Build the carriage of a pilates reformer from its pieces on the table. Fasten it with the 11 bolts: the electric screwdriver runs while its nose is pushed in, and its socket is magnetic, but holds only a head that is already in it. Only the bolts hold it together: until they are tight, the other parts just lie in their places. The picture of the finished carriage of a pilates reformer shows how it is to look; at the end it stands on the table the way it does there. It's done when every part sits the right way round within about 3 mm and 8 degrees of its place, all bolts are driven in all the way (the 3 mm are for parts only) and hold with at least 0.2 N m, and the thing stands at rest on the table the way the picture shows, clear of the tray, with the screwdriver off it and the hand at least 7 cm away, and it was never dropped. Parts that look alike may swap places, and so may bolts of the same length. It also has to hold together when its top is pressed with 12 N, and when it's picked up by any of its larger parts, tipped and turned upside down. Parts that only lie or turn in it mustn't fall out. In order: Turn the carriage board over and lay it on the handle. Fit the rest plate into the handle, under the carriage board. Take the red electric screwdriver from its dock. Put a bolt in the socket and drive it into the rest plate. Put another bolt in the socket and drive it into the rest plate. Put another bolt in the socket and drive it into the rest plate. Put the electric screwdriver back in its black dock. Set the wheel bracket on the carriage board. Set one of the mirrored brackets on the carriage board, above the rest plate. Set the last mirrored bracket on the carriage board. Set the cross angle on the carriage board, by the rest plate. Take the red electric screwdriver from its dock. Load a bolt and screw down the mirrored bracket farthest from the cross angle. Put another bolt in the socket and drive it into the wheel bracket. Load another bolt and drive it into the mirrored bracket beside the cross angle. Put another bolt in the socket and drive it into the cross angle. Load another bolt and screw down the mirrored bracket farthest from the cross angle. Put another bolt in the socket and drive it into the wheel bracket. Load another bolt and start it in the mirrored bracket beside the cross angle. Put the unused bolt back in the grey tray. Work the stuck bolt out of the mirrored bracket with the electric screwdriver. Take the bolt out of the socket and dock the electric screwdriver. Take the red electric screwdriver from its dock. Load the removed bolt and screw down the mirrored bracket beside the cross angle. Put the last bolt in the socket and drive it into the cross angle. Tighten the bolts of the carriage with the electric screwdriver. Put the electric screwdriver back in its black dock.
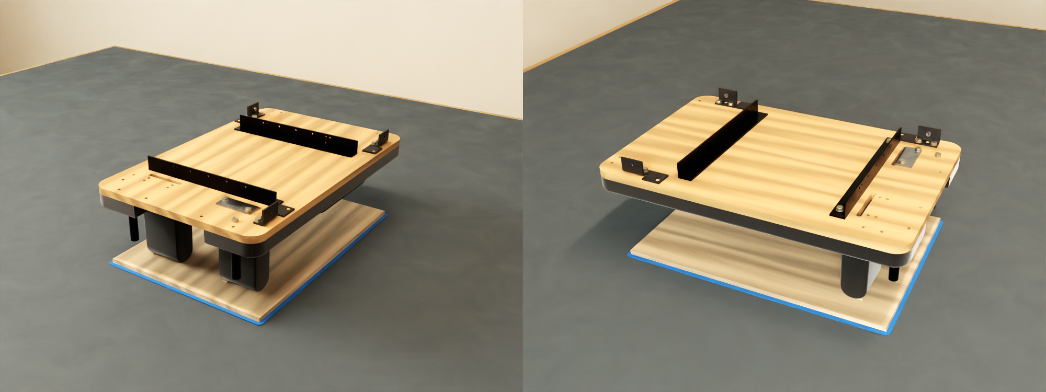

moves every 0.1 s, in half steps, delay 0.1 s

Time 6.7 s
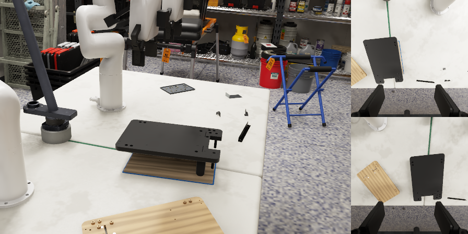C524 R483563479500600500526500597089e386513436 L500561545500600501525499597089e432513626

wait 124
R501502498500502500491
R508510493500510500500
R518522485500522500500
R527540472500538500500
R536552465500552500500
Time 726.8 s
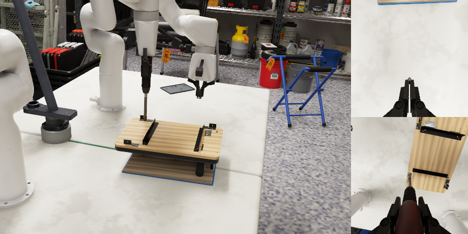C524 R479585528502600501500501400034e395512462 L529624586494597476402499521002e440513598

hold
hold
hold
hold
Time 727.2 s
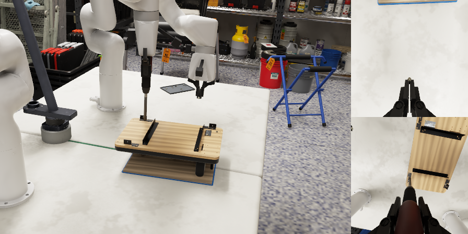C524 R479585528502600501500501400034e395512462 L529624586494597476402499521002e440513598

hold
hold
hold
hold
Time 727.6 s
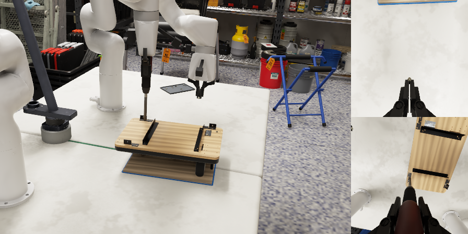C524 R479585528502600501500501400034e395512462 L529624586494597476402499521002e440513598

hold
hold
hold
hold
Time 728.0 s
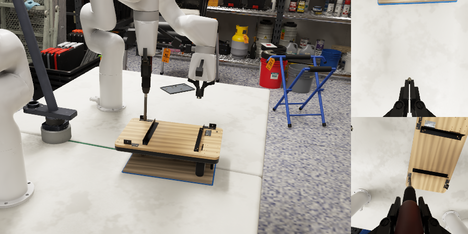C524 R479585528502600501500501400034e395512462 L529624586494597476402499521002e440513598

hold
hold
hold
hold
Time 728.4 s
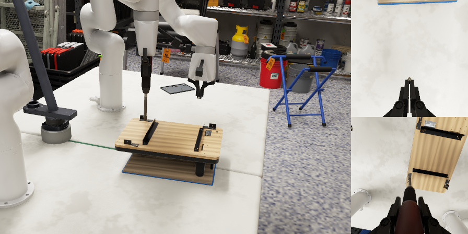C524 R479585528502600501500501400034e395512462 L529624586494597476402499521002e440513598

hold
hold
hold
hold
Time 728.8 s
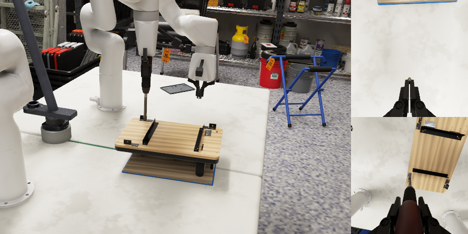C524 R479585528502600501500501400034e395512462 L529624586494597476402499521002e440513598

hold
hold
hold
hold
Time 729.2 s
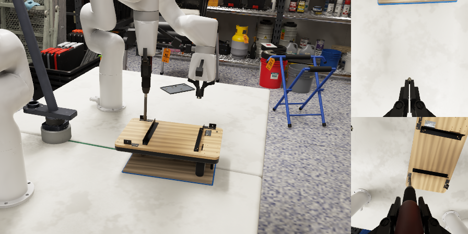C524 R479585528502600501500501400034e395512462 L529624586494597476402499521002e440513598

hold
hold
hold
hold
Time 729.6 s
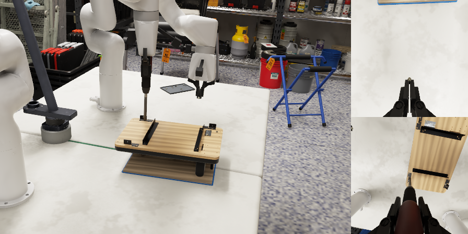C524 R479585528502600501500501400034e395512462 L529624586494597476402499521002e440513598

hold
hold
hold
hold
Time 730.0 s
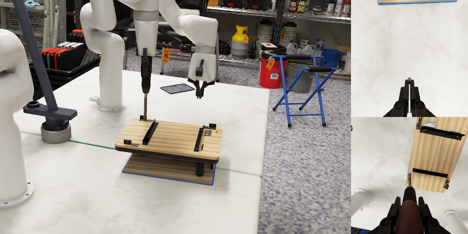C524 R479585528502600501500501400034e395512462 L529624586494597476402499521002e440513598

hold
hold
hold
hold
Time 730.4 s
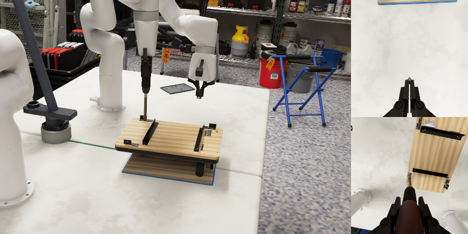C524 R479585528502600501500501400034e395512462 L529624586494597476402499521002e440513598

hold
hold
hold
hold
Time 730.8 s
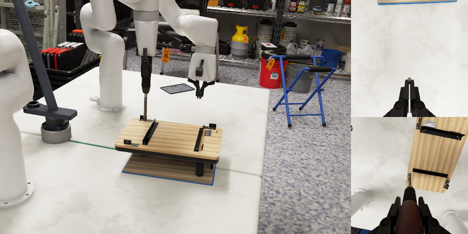C524 R479585528502600501500501400034e395512462 L529624586494597476402499521002e440513598

hold
hold
hold
hold
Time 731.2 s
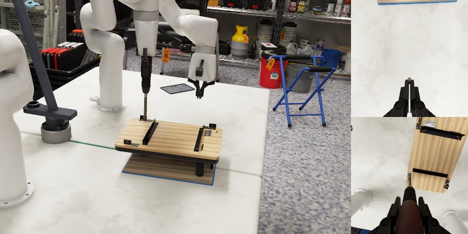C524 R479585528502600501500501400034e395512462 L529624586494597476402499521002e440513598

hold
hold
hold
hold
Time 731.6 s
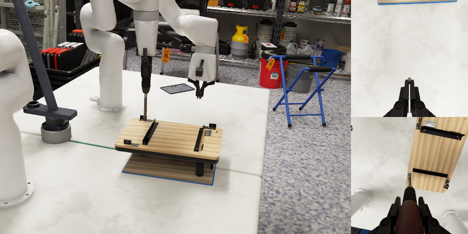C524 R479585528502600501500501400034e395512462 L529624586494597476402499521002e440513598

hold
R498506499
R498508499
R498512499
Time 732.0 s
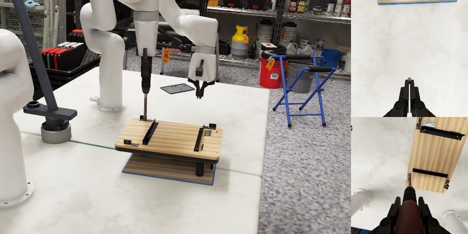C524 R479585528502600501500501400034e395512462 L529624586494597476402499521002e440513598

R499514502
R497518501
R497518501
R497520498
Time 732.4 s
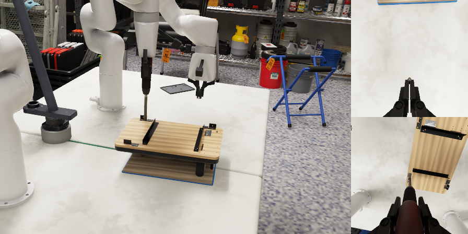C524 R480586528502600501500501400034e396512461 L529624586494597476402499521002e440513598

hold
hold
R497520498
hold
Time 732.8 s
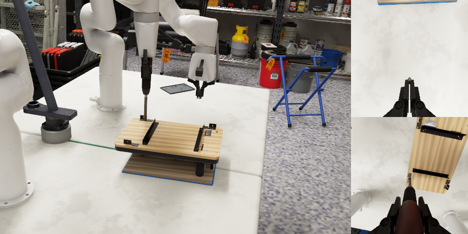C524 R480586528502600501500501400034e396512461 L529624586494597476402499521002e440513598

hold
hold
R497520498
hold
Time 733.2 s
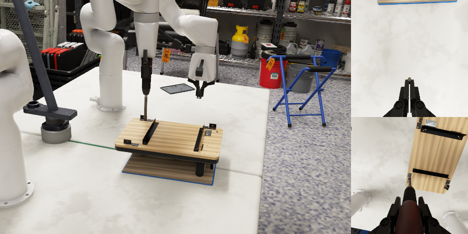C524 R480586528502600501501501400034e396512461 L529624586494597476402499521002e440513598

R498520499
hold
hold
R497514498
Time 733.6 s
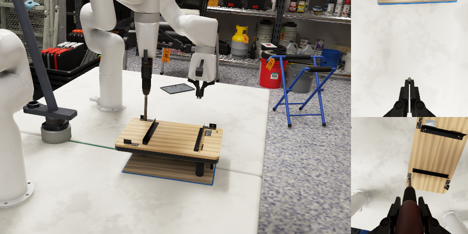C524 R480586528502600501500501400034e396512461 L529624586494597476402499521002e440513598

R495508497
R495500497
R496494500
hold
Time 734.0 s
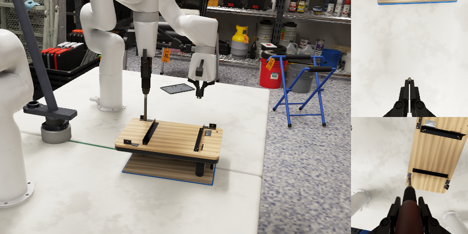C524 R479585528502600501500501400034e395512462 L529624586494597476402499521002e440513598

R497500501
hold
hold
hold
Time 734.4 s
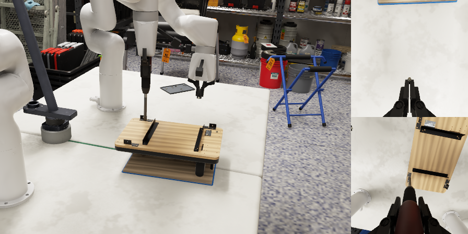C524 R479585528502600501500501400034e395512462 L529624586494597476402499521002e440513598

hold
hold
hold
hold
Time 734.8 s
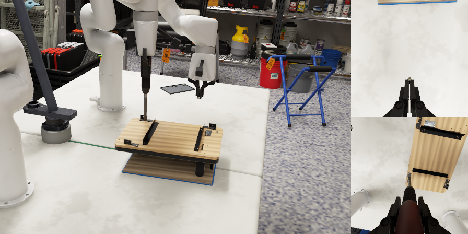C524 R479585528502600501500501400034e395512462 L529624586494597476402499521002e440513598

hold
R500500500
hold
hold
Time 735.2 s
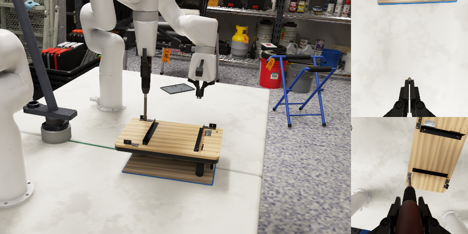C524 R479585528502600501500501400034e395512462 L529624586494597476402499521002e440513598

hold
hold
hold
hold
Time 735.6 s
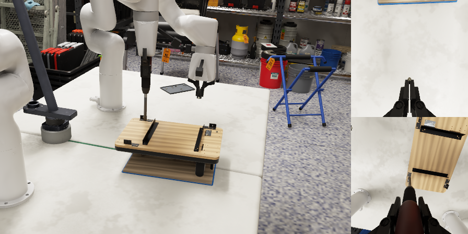C524 R479585528502600501500501400034e395512462 L529624586494597476402499521002e440513598

hold
hold
hold
hold
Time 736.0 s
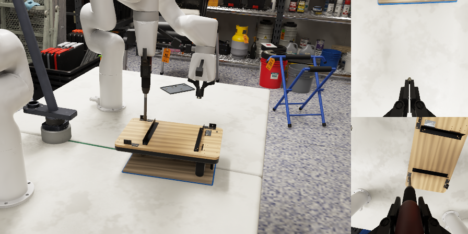C524 R479585528502600501500501400034e395512462 L529624586494597476402499521002e440513598

hold
hold
hold
hold
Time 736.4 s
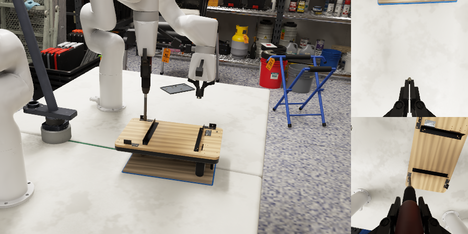C524 R479585528502600501500501400034e395512462 L529624586494597476402499521002e440513598

hold
hold
hold
hold
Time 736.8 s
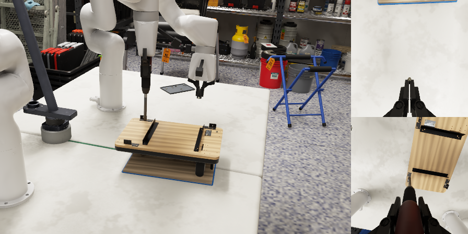C524 R479585528502600501500501400034e395512462 L529624586494597476402499521002e440513598

hold
hold
hold
hold
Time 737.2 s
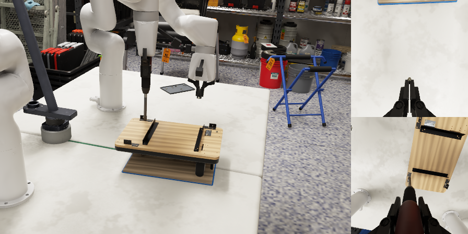C524 R479585528502600501500501400034e395512462 L529624586494597476402499521002e440513598

hold
hold
hold
hold
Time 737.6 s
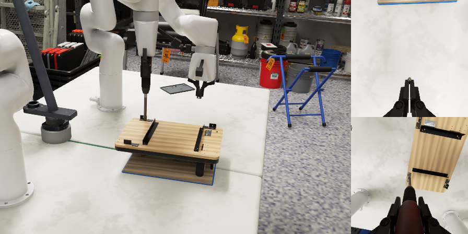C524 R479585528502600501500501400034e395512462 L529624586494597476402499521002e440513598

hold
hold
hold
hold
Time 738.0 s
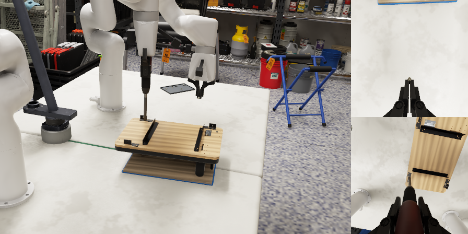C524 R479585528502600501500501400034e395512462 L529624586494597476402499521002e440513598

hold
hold
hold
hold
